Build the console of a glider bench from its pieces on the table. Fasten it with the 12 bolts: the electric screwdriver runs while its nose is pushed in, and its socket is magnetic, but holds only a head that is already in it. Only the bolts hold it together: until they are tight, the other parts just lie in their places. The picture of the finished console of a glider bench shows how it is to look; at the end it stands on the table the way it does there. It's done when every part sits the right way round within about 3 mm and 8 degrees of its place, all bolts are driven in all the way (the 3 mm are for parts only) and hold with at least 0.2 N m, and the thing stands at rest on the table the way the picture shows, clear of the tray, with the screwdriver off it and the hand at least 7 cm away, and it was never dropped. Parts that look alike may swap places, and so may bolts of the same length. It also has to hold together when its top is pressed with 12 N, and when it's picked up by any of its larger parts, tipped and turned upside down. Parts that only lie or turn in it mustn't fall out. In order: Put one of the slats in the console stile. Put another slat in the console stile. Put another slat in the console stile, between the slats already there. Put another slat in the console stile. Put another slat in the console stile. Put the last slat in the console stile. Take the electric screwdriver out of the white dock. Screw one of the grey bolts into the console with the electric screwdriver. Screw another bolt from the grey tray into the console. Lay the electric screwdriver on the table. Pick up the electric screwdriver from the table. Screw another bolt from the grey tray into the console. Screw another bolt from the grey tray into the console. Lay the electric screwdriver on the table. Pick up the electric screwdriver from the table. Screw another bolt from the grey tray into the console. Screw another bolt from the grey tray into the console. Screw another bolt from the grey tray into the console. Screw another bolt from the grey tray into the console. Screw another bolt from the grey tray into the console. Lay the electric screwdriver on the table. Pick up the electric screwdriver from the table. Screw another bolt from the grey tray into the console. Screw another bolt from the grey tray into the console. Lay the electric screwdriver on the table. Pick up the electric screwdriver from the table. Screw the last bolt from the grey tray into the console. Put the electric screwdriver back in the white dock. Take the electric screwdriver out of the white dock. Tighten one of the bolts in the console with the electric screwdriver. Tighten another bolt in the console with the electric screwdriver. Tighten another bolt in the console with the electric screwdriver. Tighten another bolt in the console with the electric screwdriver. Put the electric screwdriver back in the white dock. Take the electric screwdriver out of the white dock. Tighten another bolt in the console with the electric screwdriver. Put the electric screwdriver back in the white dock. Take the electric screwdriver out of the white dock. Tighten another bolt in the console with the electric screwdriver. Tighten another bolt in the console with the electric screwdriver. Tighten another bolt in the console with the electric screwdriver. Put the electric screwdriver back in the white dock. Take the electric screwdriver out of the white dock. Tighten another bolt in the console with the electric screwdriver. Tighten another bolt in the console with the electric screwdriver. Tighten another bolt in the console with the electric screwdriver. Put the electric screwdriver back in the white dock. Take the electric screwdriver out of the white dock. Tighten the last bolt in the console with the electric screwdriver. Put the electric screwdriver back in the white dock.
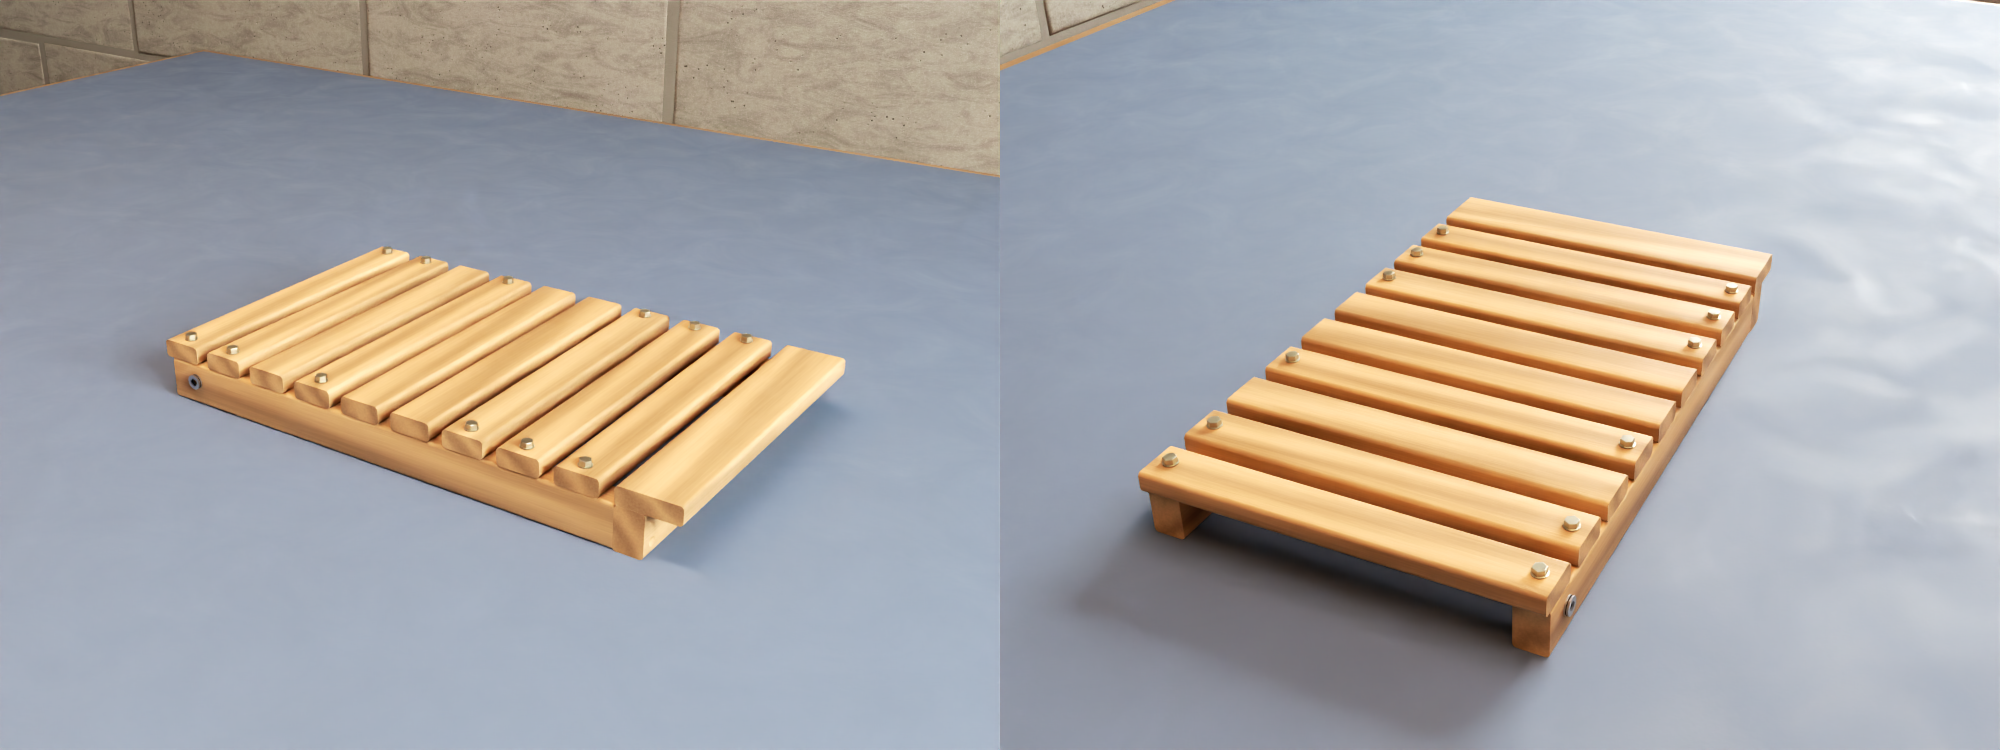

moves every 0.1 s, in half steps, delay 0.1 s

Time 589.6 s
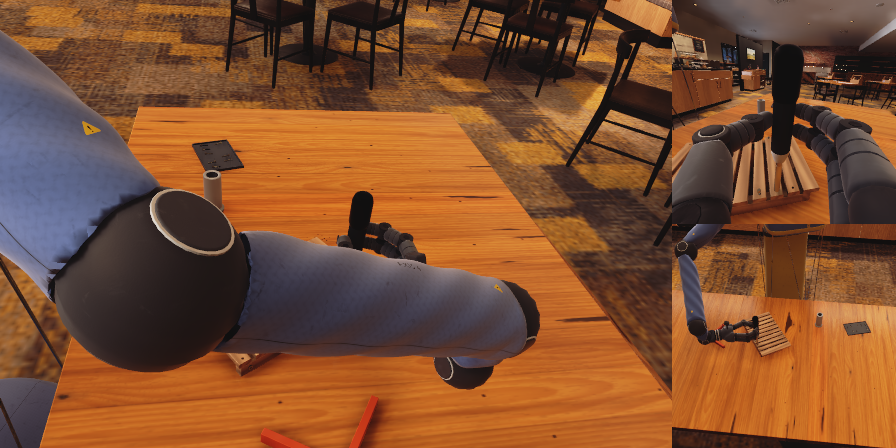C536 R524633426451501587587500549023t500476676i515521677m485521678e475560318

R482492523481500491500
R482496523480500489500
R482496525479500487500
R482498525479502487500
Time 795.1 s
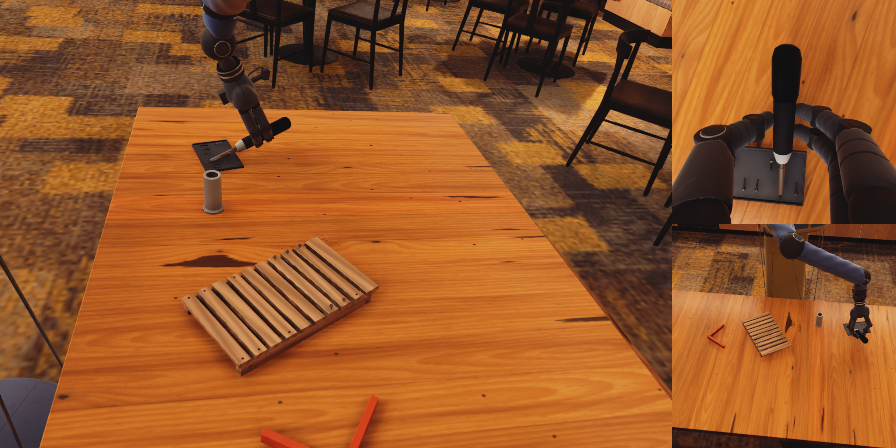C536 R468660565532592522545505411023t500477676i515522678m485523677e481524462

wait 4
R495496498
hold
R496496500
hold
hold
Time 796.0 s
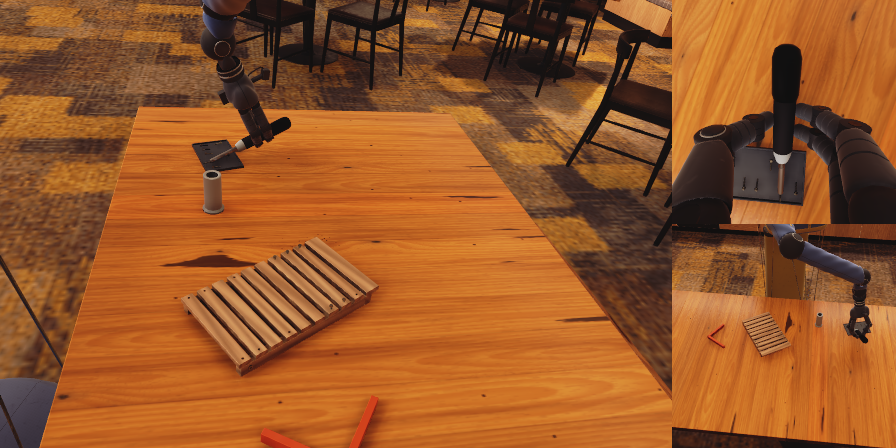C536 R468659565532592522545505411023t500477676i515522678m485523677e481524462

Ri500482493
hold
R501496502
R509494505
R517490510495502498500
R524488516489506494500
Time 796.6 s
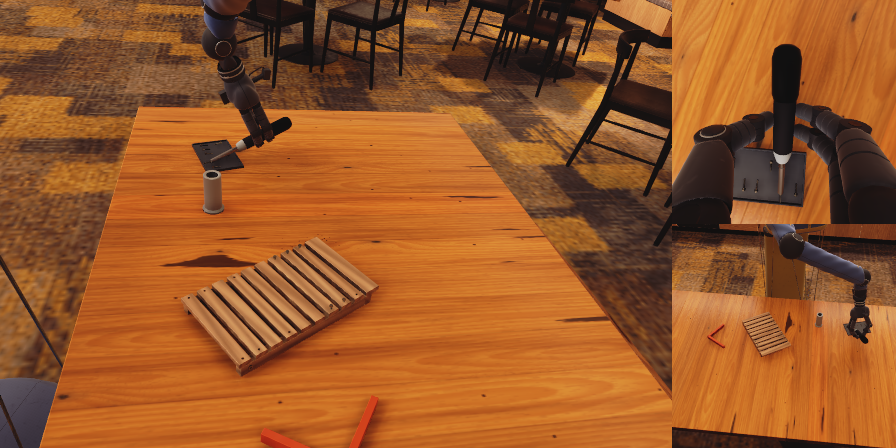C536 R469659566532592522545505411023t500477676i515522678m485523677e481524462

R520488516486506493500
R511488511489506494500
R506490504493504494500
hold
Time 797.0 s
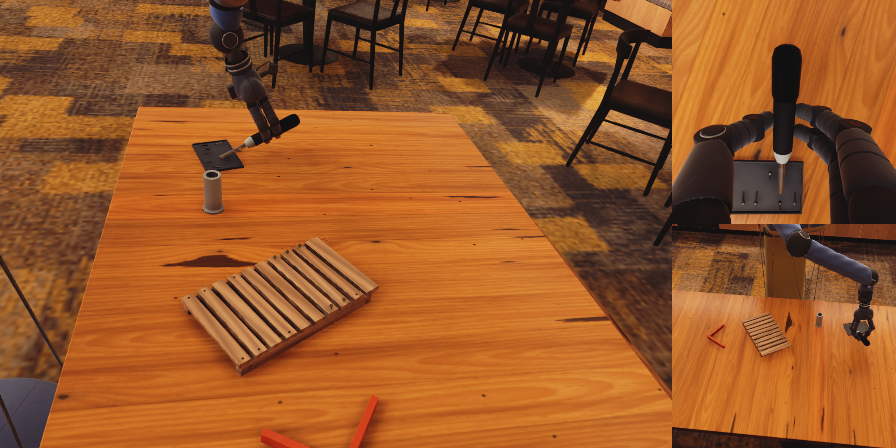C536 R474658568536592513541496409023t500477676i515522678m485523677e475523470

hold
hold
hold
hold
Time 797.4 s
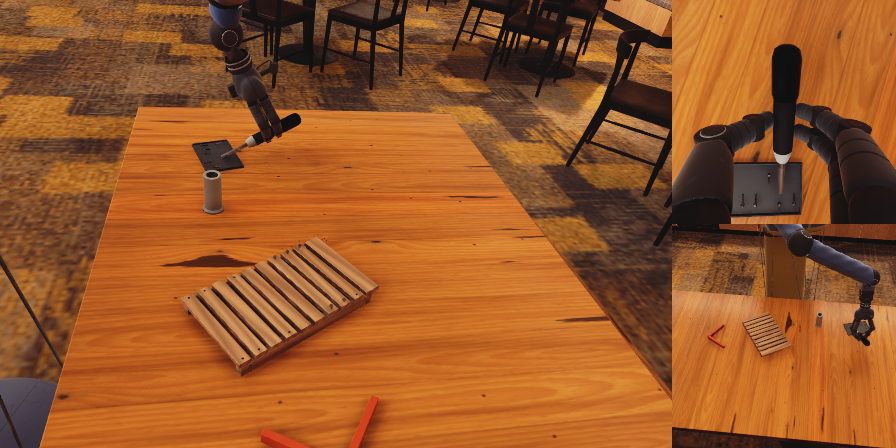C536 R474658568538592511541495409023t500477676i515522678m485523677e474523471

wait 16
R493494499
R481494495500498500500
R475496493
R475502491500498500500
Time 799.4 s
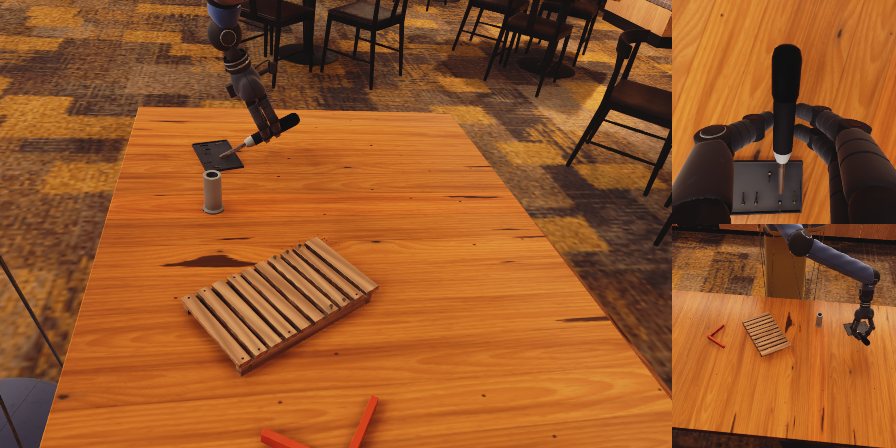C536 R472657568537592512541495409023t500477676i515522678m485523677e474523471

R482506493
hold
hold
hold
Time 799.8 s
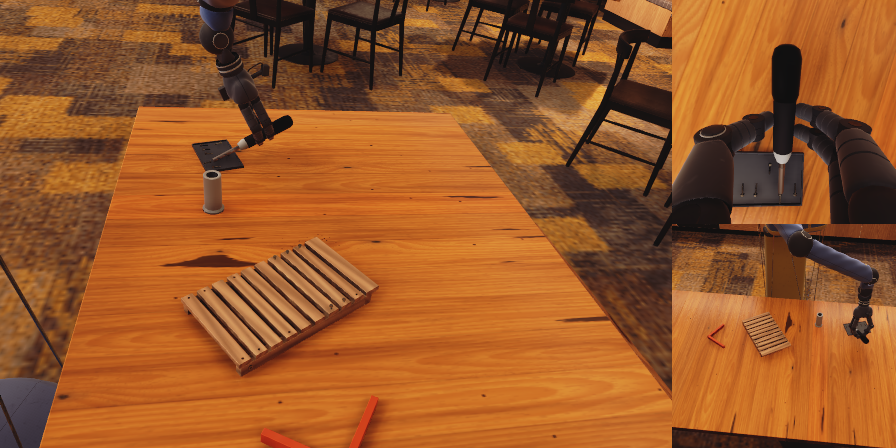C536 R469659566537592512542495409023t500477676i515522678m485523677e474524471

hold
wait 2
R495496498
R492496497
R492498497
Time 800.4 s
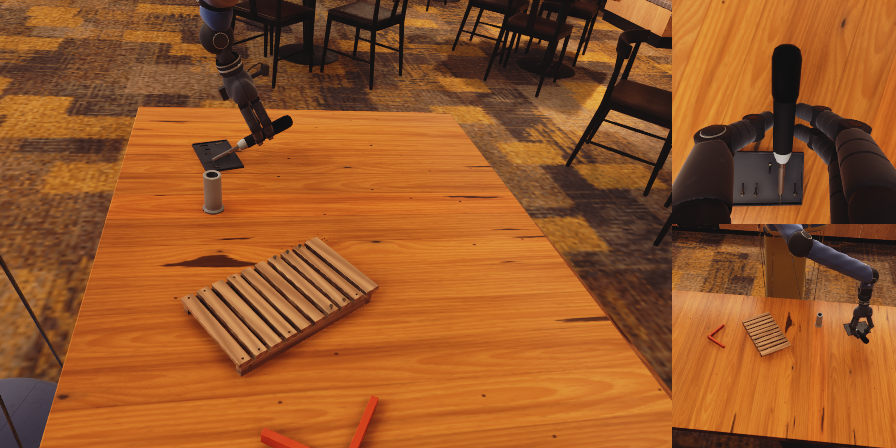C536 R469659566537592512542495409023t500477676i515522678m485523677e474524471

R493500499
R493500499
R495498498
hold
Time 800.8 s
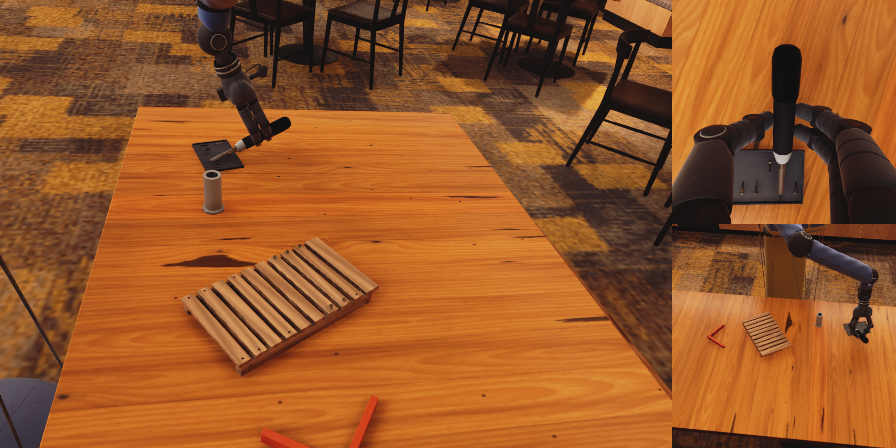C536 R468660566537592512542495409023t500477676i515522678m485523677e474524471

hold
hold
hold
hold
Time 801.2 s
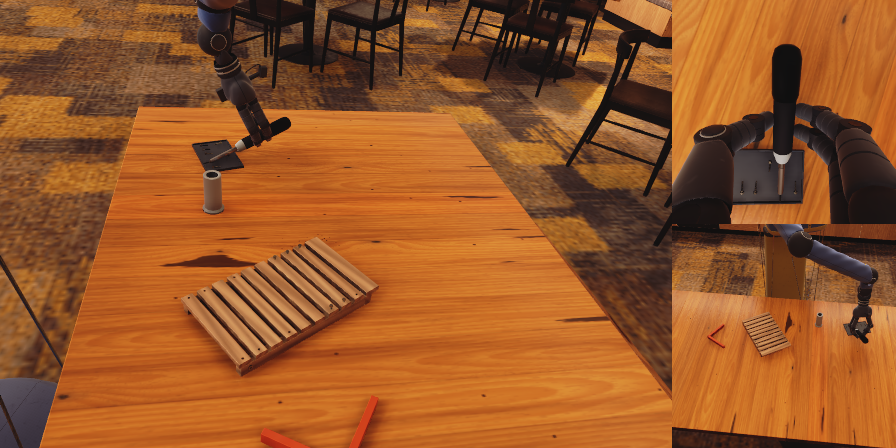C536 R468660566537592512542495409023t500477676i515522678m485523677e474524471

hold
hold
R496496500
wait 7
R498496501
R503494503
R512492508497502499500
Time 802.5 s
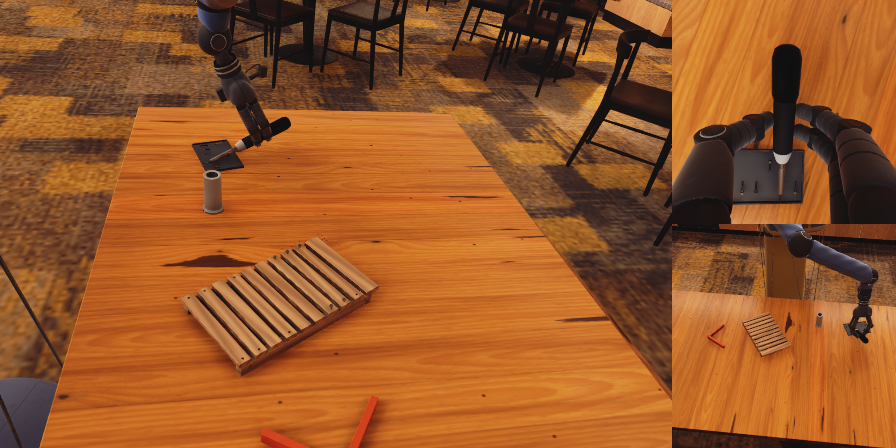C536 R468660566537592512542495409023t500477676i515522678m485523677e474524471

R523488512492504497500
R521488515489504494500
R516490513486506493500
R508490508489504494500
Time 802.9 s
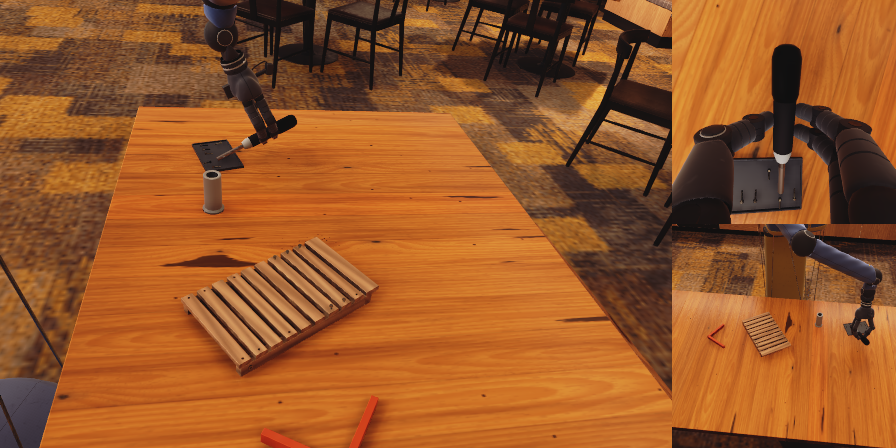C536 R472659568539592507540490409023t500477676i515522678m485523677e471524475

R502492504
hold
hold
hold
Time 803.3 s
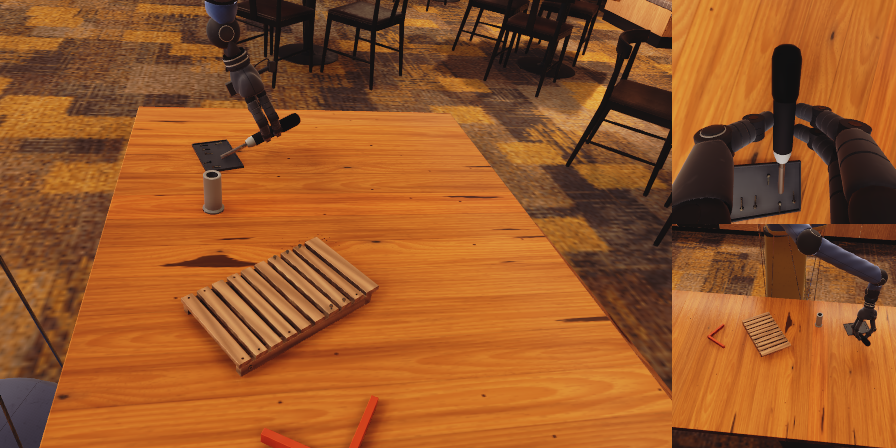C536 R474658569541591501538484409023t500477676i515522678m485523677e467524479

hold
hold
hold
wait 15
R491494495500504500500
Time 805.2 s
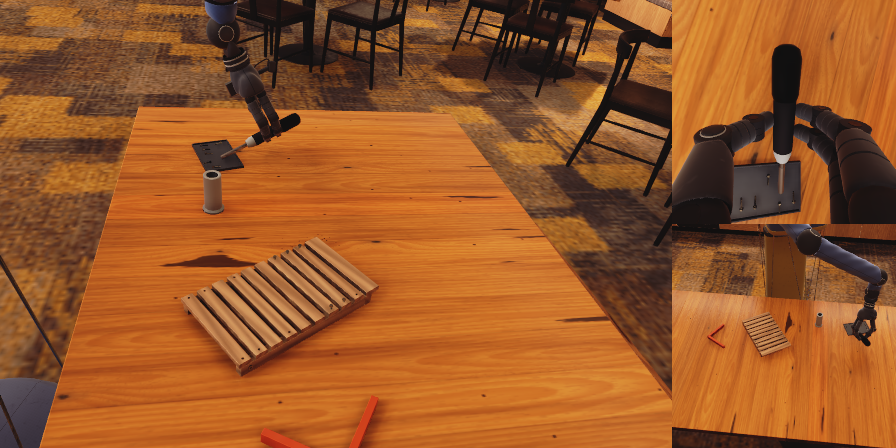C536 R474658569541591501538484409023t500477676i515522678m485523677e467524479

R483492486499506498500
R478498483
R477504488500502500500
R483506492
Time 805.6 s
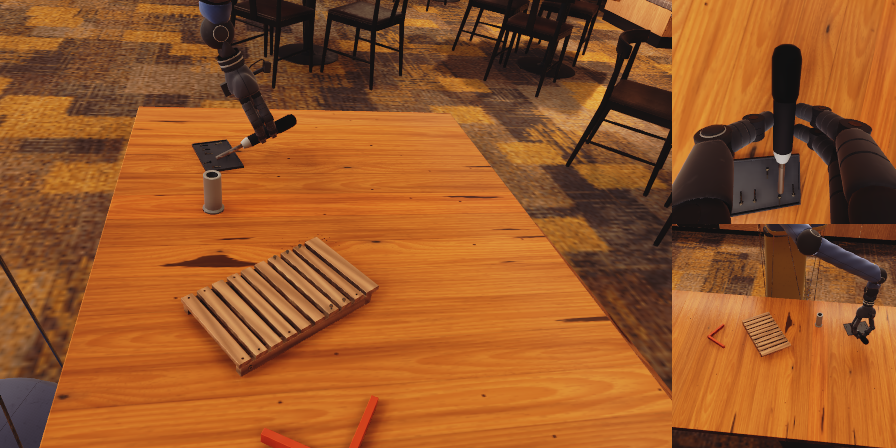C536 R470658566542591500535484408023t500477676i515522678m485523677e467525479

R492500497
hold
hold
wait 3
R495496498
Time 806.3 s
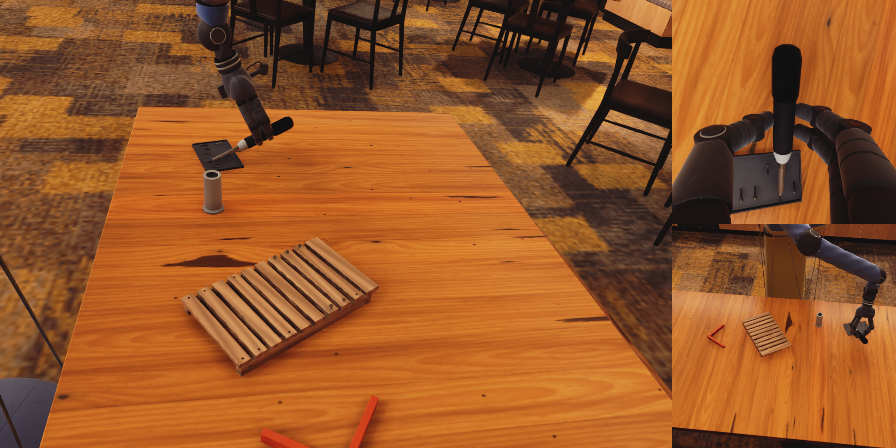C536 R469659566542591500535484408023t500477676i515522678m485523677e467525479

R492496497
R492500497
R495502498
R495500498
